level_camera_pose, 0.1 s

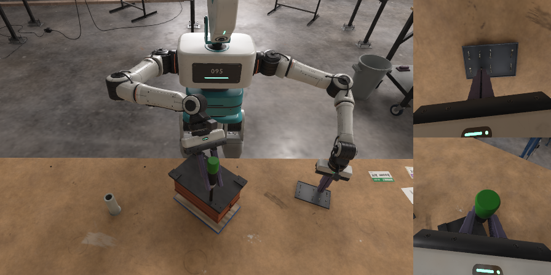R 36 693 456, 24 76 -60, -93 0 -36, 30. L 530 983 630, -2 100 -1, -95 -2 30, 2. Base. Camera 1767, 1 72 69, 100 -2 0
R509673364524576440407500464030 L633746407498600499405498530002 B500500500

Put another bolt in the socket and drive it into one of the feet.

R509674364524576439407500464000 L627740408489599499408491537000
